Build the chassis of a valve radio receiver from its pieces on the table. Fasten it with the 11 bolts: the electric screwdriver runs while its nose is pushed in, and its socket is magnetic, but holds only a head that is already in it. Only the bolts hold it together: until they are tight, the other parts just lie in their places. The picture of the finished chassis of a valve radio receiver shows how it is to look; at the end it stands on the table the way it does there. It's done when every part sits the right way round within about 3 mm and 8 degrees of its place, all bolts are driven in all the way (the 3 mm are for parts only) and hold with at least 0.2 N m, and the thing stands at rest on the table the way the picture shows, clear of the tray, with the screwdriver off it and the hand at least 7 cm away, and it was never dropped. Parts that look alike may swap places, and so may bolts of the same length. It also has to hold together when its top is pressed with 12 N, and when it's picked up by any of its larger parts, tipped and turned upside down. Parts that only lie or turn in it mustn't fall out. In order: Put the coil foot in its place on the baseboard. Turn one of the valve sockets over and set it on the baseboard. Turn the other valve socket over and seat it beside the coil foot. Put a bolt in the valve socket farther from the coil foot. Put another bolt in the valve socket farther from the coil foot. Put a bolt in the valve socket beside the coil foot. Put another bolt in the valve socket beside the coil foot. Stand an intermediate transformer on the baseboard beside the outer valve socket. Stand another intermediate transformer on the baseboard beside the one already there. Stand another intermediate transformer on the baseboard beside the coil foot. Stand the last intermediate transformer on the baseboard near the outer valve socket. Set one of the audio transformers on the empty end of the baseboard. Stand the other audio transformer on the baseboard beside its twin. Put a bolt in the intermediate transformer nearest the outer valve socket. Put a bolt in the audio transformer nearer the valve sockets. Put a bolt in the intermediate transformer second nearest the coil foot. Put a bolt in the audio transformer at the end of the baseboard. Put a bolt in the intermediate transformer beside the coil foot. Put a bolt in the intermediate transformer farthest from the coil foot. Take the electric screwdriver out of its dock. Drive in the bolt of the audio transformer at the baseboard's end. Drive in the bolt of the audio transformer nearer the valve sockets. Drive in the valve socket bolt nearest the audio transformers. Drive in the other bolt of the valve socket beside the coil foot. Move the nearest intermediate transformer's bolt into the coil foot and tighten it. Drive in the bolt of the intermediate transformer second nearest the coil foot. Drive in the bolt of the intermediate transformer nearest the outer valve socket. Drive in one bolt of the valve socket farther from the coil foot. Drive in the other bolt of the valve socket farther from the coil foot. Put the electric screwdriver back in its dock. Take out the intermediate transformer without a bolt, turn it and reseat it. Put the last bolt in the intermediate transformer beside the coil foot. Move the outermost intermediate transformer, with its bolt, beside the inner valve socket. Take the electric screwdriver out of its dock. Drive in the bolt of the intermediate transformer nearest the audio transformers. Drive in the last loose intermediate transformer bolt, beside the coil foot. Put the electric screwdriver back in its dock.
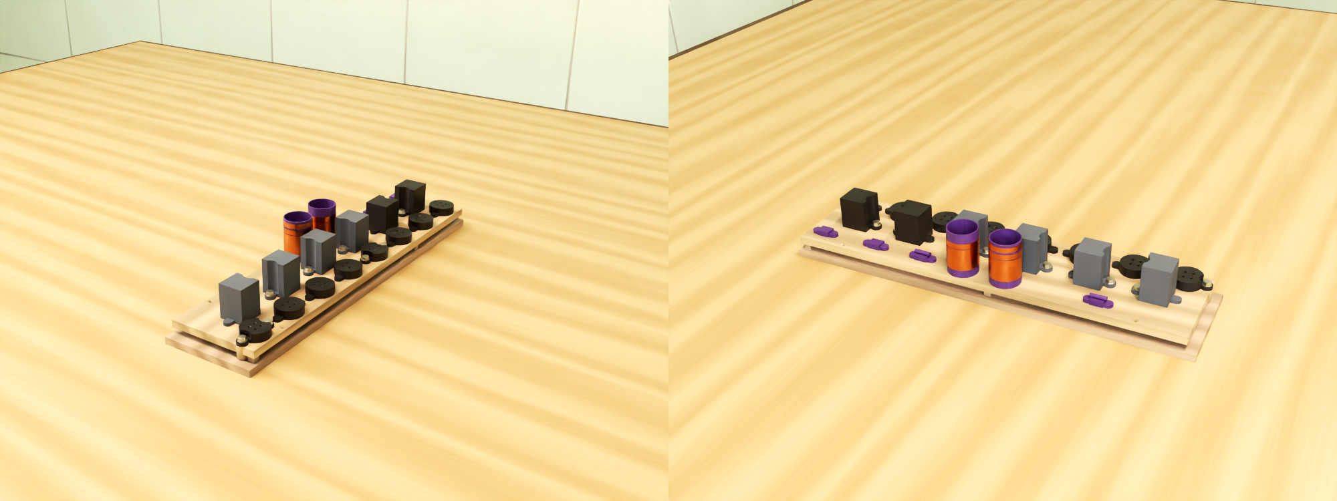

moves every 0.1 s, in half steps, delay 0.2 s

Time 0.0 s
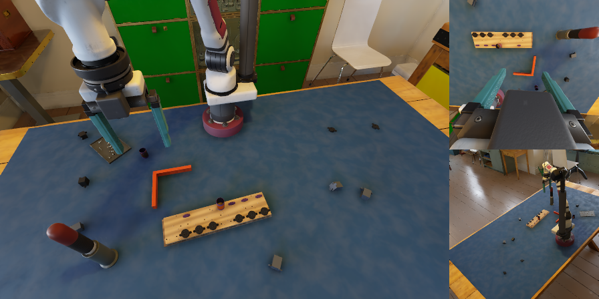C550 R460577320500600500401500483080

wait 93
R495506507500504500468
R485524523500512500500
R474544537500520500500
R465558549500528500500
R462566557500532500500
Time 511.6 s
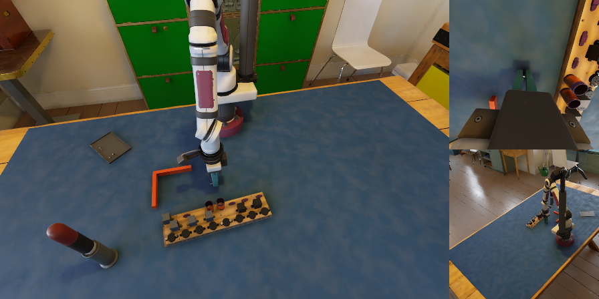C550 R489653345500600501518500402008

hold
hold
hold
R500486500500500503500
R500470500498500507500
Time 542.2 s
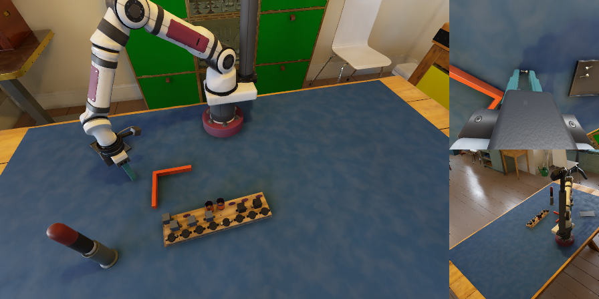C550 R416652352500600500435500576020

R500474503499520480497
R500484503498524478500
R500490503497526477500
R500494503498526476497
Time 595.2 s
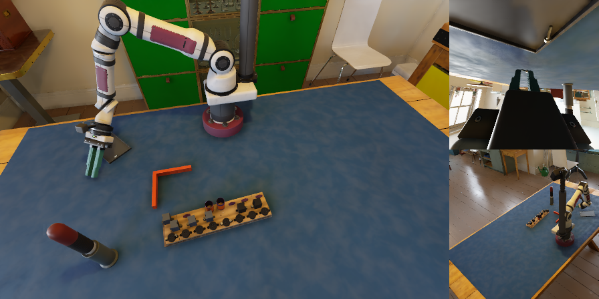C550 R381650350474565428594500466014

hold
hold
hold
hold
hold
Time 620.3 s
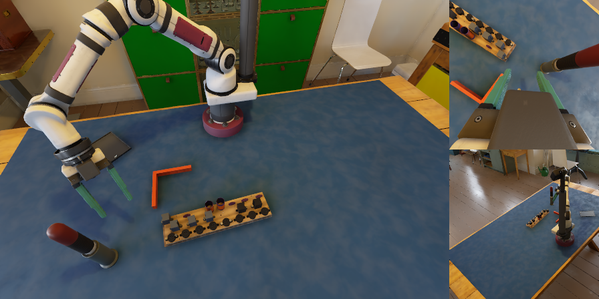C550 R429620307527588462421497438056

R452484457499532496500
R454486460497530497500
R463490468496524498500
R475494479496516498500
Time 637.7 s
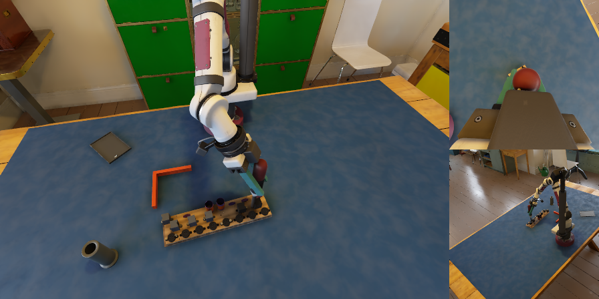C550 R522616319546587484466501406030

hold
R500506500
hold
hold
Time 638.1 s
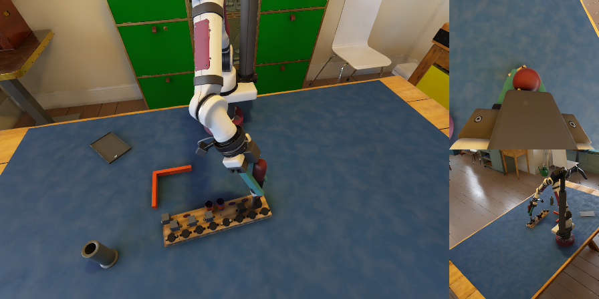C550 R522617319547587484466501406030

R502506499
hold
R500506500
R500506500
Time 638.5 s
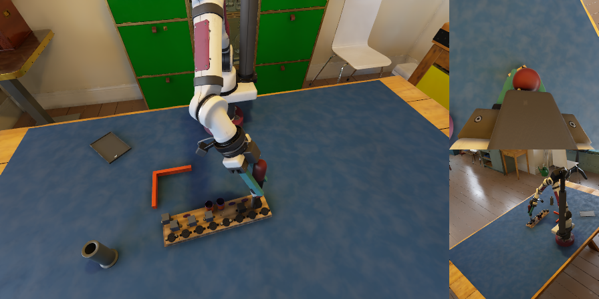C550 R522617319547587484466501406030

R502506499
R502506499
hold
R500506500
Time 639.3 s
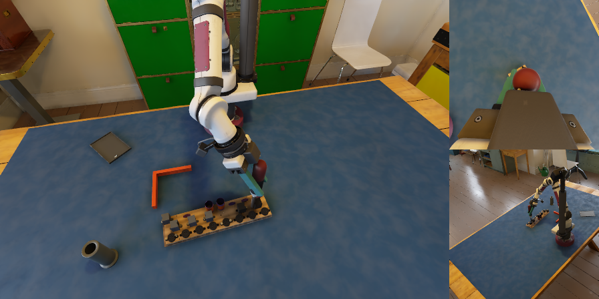C550 R522617319547587484466501406030

hold
R500506500
R500504500
R502500499
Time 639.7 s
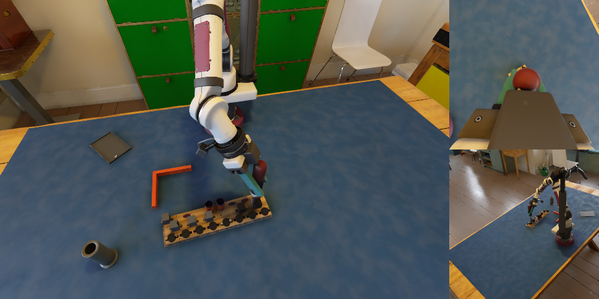C550 R522617319547587484466501406030

R502500499
hold
hold
hold
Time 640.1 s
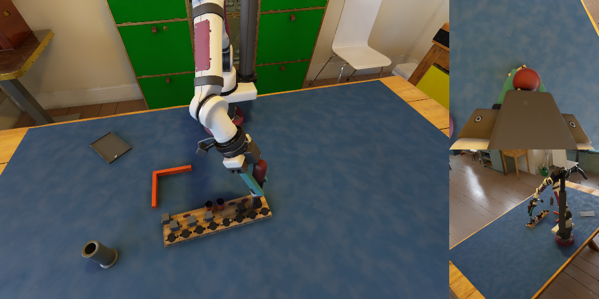C550 R522617319547587484466501406030

hold
hold
hold
hold
hold
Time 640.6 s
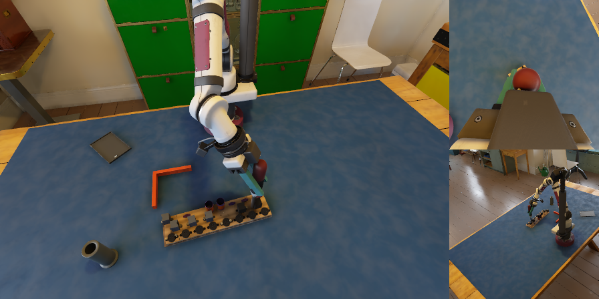C550 R522617319547587484466501406030

R499502498499500498500
R494502499499500496500
R486502496501500489500
R476502493503500482500
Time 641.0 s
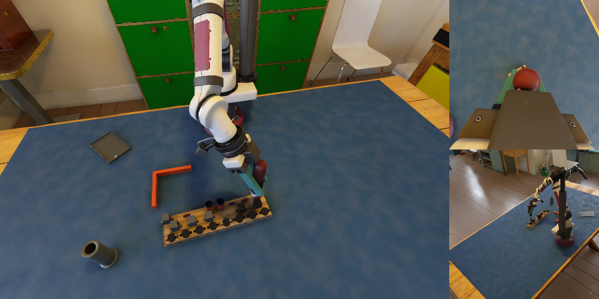C550 R522617319547587484466501406030

R470502491507500476500
R467504488507500474500
R465506490507502474500
R465506490507502474500
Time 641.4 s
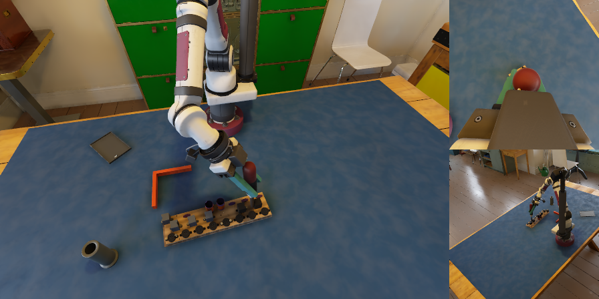C550 R517616318561578488468511406030

R472506492505502478500
R482506494501502486500
R492502496501502494500
R497500497
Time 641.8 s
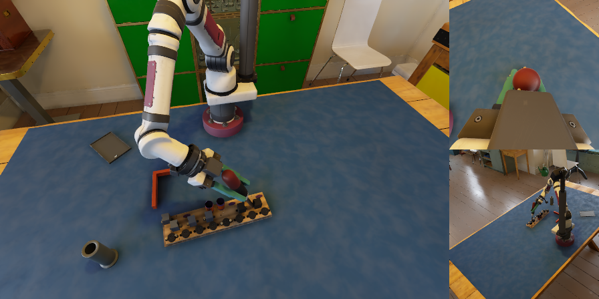C550 R511617316575566492471521407030

R499494498
R496488498
R493470498498500501500
R492448499498498501500
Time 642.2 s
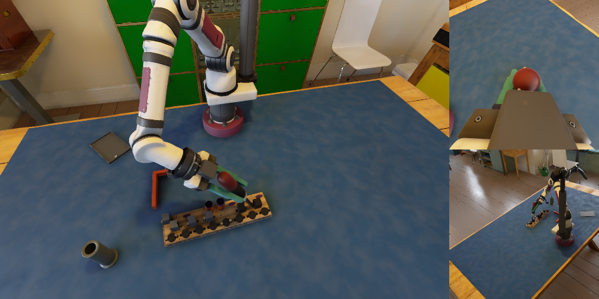C550 R510617316576564492471523407030

R504450505496494511500
R519466513492488522500
R527482517489486527500
R530490517489486530500
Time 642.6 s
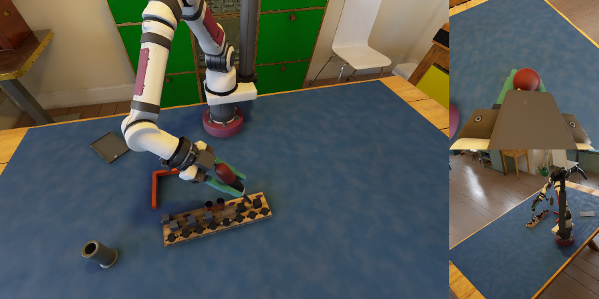C550 R509608316574567491471520406030

R530498517489486530500
R528506516490486529500
R520518512492490519500
R511532507496494508500
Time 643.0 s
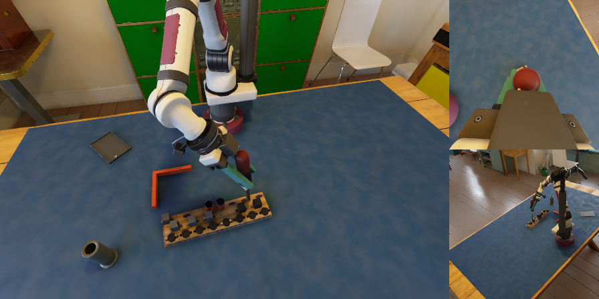C550 R515607320557582492478506403030

R503526503500498503500
hold
hold
hold
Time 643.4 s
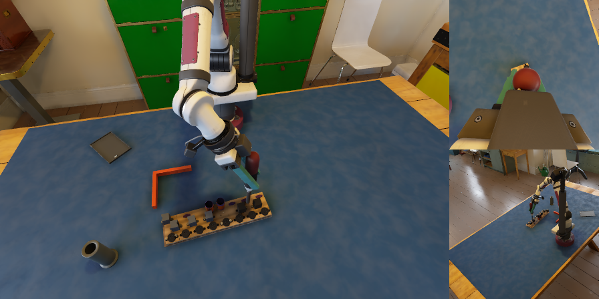C550 R518612322550586492483501401030

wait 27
R499500496
R498502491
R498502491
R498502491
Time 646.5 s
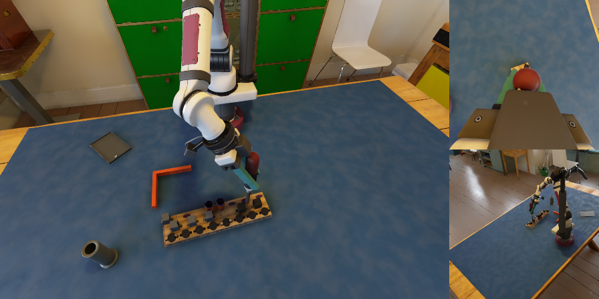C550 R518612321550586492483501401030

R498502491
R496502493
R496502498
R497502500
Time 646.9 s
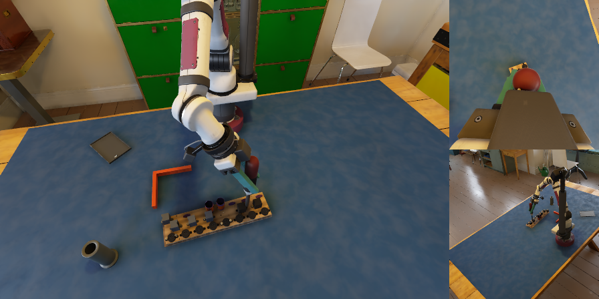C550 R518613319550586492483501401030

R500502500
R503504500
R504506502
R500504503
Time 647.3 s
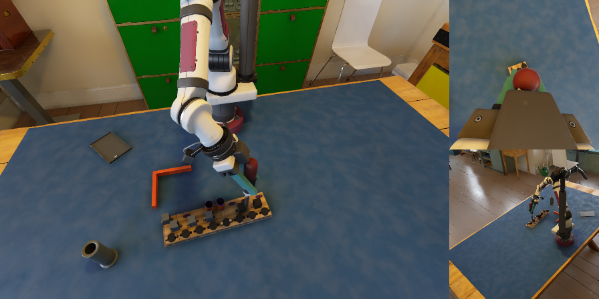C550 R517614319550586492483501401030

hold
R497500500
R497500497
R499500496
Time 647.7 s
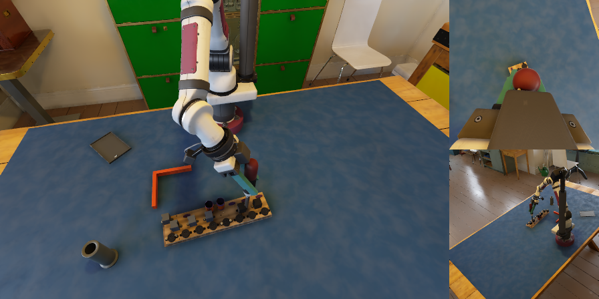C550 R518615319550586492483501401030

R503498497
R504498502
R503496503
R498494501
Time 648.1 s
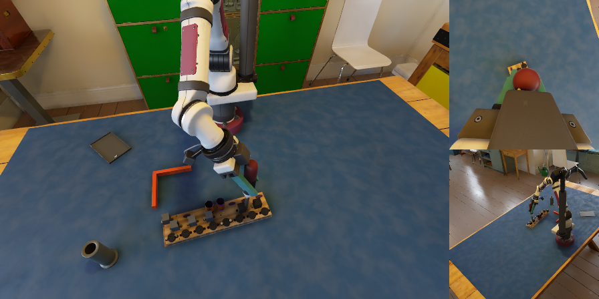C550 R518615319549587492483501401030

R497494500
R497496500
hold
R498502501
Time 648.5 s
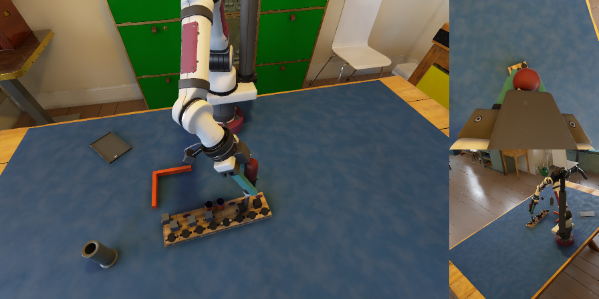C550 R518614319550587492483501401030

R500506500
R500506500
R500504500
hold
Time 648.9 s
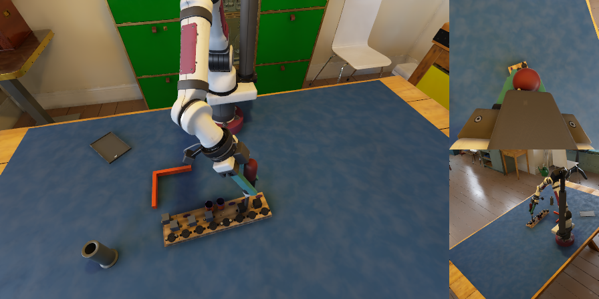C550 R517615319550586492483501401030

hold
hold
hold
R500504500
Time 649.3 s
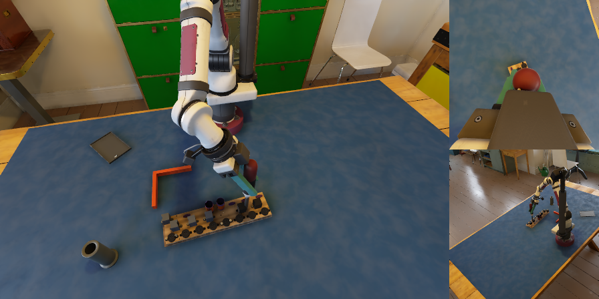C550 R517615319550586492483501401030

hold
R500504500
hold
R501506502
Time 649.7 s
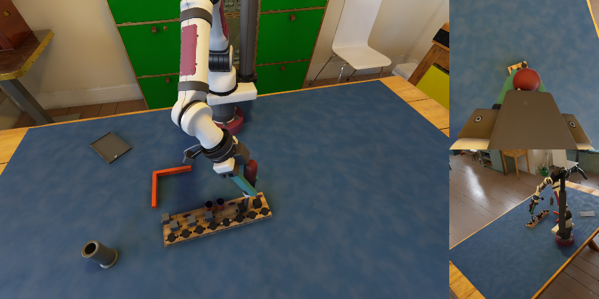C550 R517615319550586492483501401030

hold
hold
hold
R500506500
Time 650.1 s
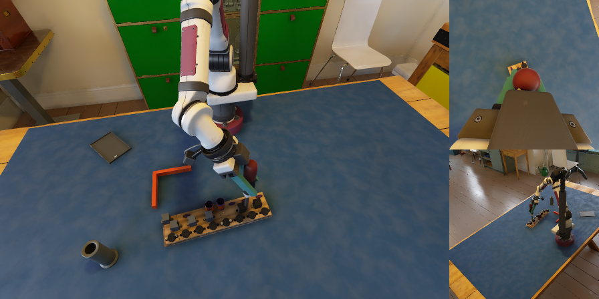C550 R517616319550586492483500401030

hold
hold
hold
hold
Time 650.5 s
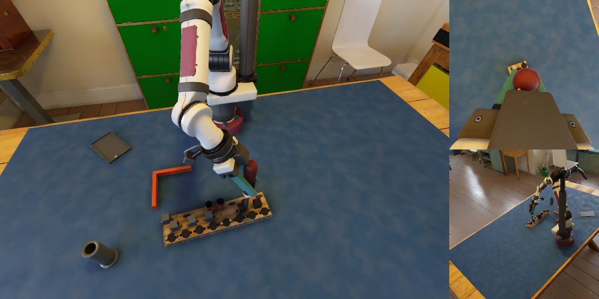C550 R517616319550586492483501401030

hold
hold
R500506500
hold
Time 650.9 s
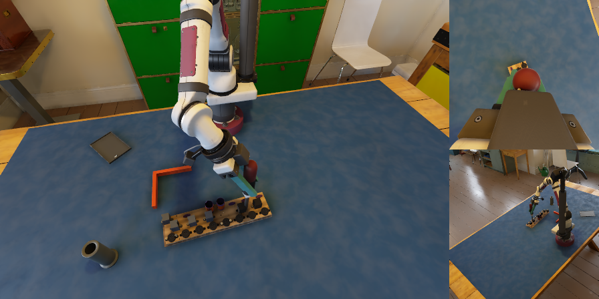C550 R517616319550586492483501401030

R501506502
R501506502
hold
R500506500
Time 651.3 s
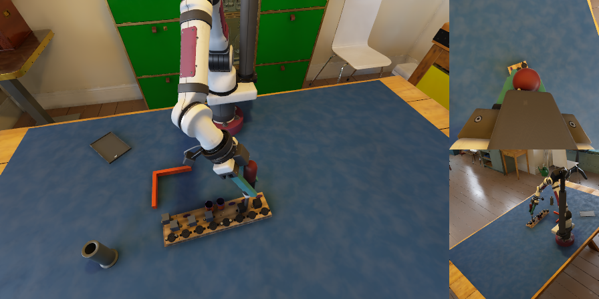C550 R517616319550586492483500401030

hold
hold
R501506502
hold
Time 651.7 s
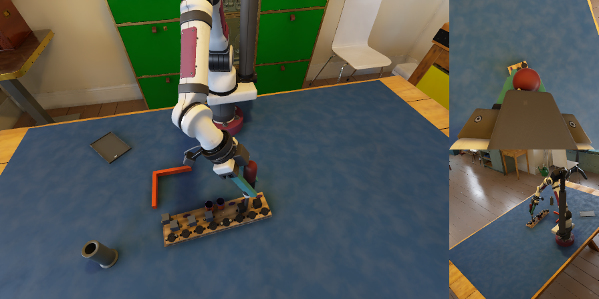C550 R517616319550586492483501401030

hold
hold
R500506500
hold
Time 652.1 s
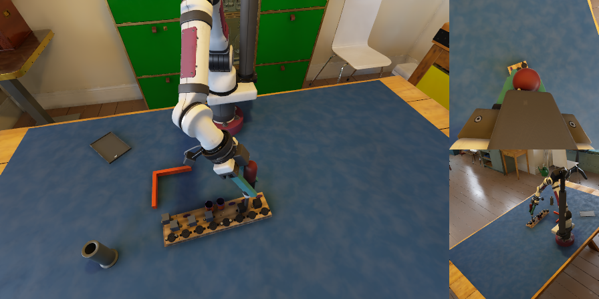C550 R517617319550586492483500401030

hold
hold
hold
R500506500
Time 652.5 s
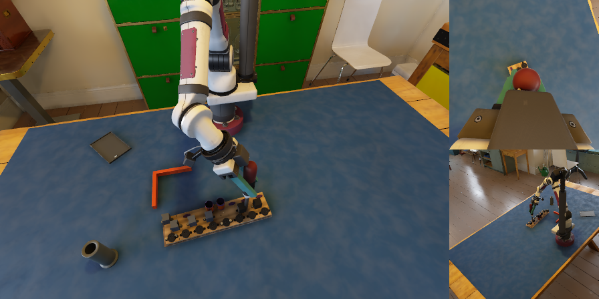C550 R517617319550586492483501401030

hold
R500506500
hold
hold
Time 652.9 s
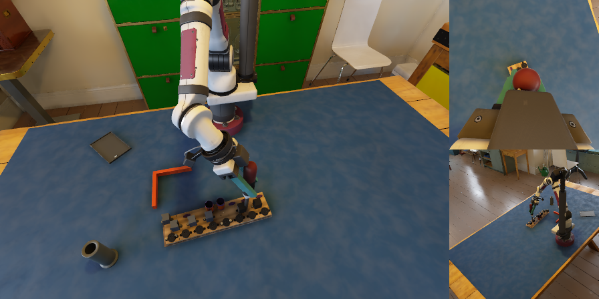C550 R517617319550586492483501401030

R500506500
hold
R502506499
hold
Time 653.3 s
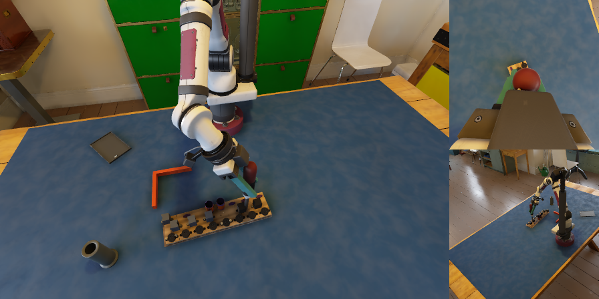C550 R517617319550586492484501401030

hold
hold
hold
R500502500
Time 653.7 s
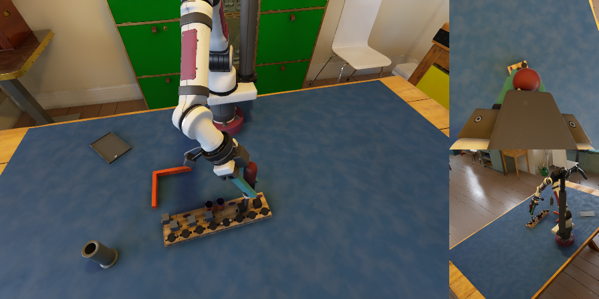C550 R517617319550586492483501401030

R502498499
hold
hold
hold
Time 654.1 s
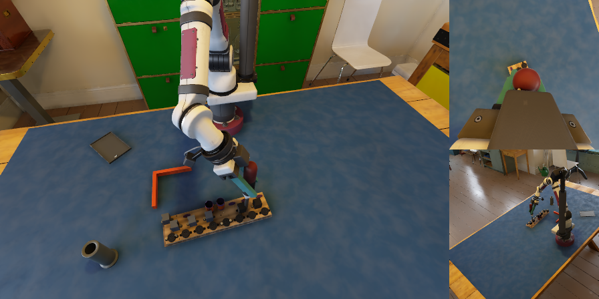C550 R517617319550587492483501401030

hold
hold
hold
hold
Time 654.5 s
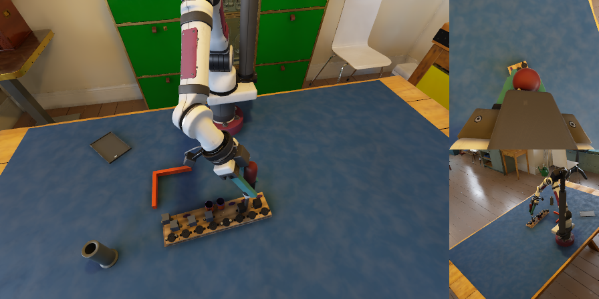C550 R517617319549587492483501401030

hold
hold
hold
hold
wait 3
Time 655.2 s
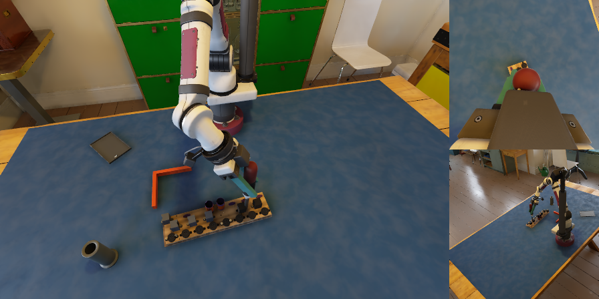C550 R517617319549587492483501401030

hold
hold
hold
hold
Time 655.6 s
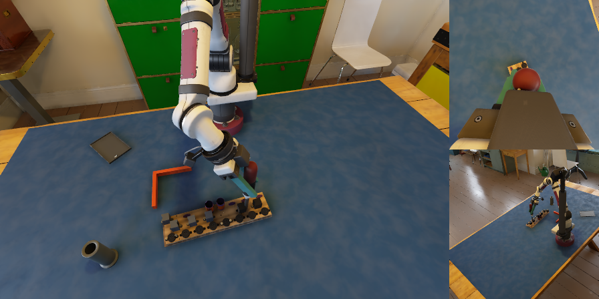C550 R517617319549587492483501401030

hold
hold
hold
hold
hold
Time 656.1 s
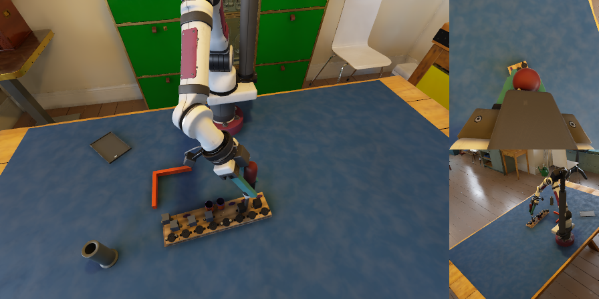C550 R517617319549587492483501401030

hold
hold
hold
R501502502
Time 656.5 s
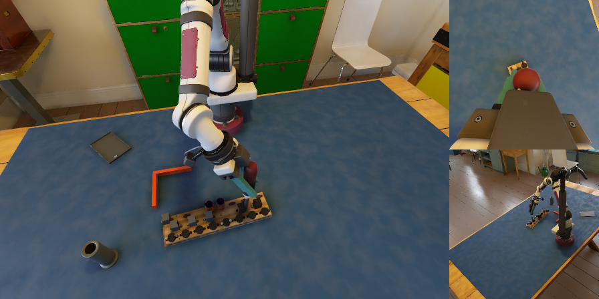C550 R517617319549587492483501401030

R503502503498500501500
R504502505495500504500
R510504510492500509500
R518506516487500516500
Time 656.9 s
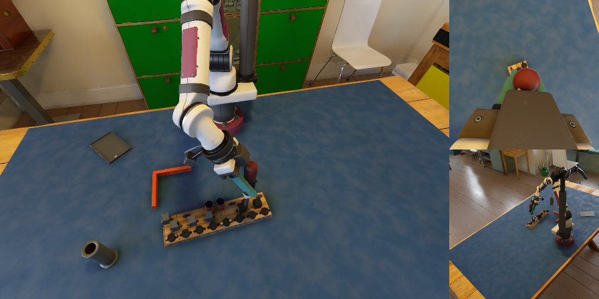C550 R518617319549587492483500401030

R525508521484498521500
R528510524482498522500
R526514522482498522500
R523514522482498520500
